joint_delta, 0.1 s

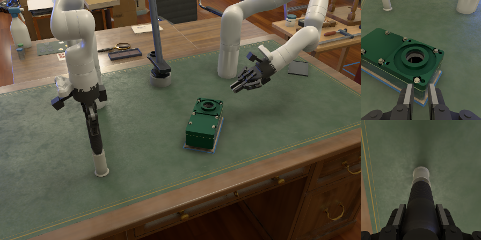R joints -15 22 -7 100 3 59 96, 476 -399 206, 0 0 -100, -100 0 0, 35. L joints -52 58 -59 117 -13 42 114, 389 172 152, -14 -83 -53, -99 16 1, 17. Camera 1319 -482 829, -73 32 -60, 40 91 0

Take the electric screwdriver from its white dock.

R500500500500500500500490 L509354516491530547434500
